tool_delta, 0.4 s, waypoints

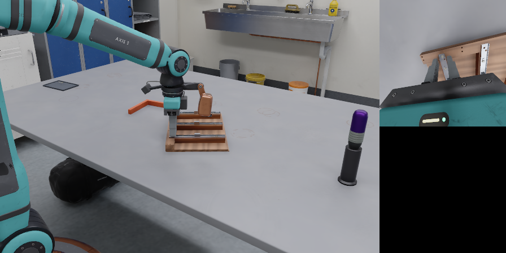R -57 478 1043, -1 100 -1, 2 1 100, 22. Base. Camera 526, 0 41 91, 100 1 0

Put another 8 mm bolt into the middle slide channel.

R500500496500500500500
